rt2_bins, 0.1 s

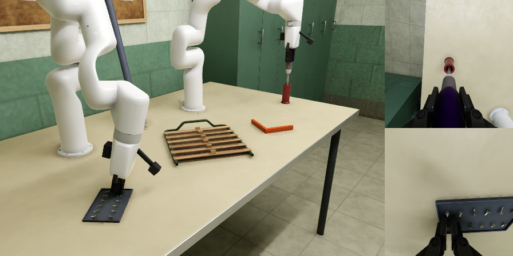R 432 -392 32, -19 -19 -96, 60 -80 3, 8. L 375 728 247, 0 0 -100, 17 -99 0, 36. Camera 1127 -812 512, -64 68 -37, 73 68 -2

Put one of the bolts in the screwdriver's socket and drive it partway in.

0 128 128 128 128 128 128 230 128 128 128 128 128 128 255
